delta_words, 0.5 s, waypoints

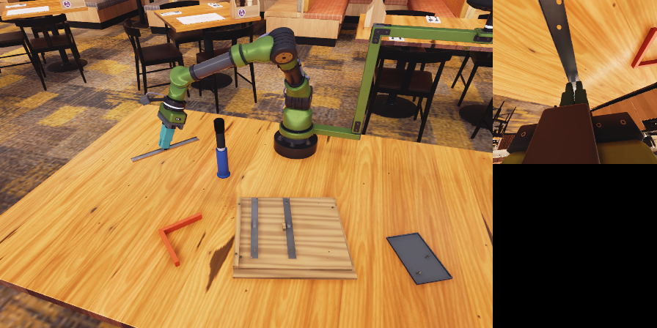R -279 567 865, -35 91 -22, 54 1 -84, 7. Camera 720, -1 60 80, 100 2 0

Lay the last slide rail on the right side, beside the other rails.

R right 117 up 12 near 122 ccw 19 close 7
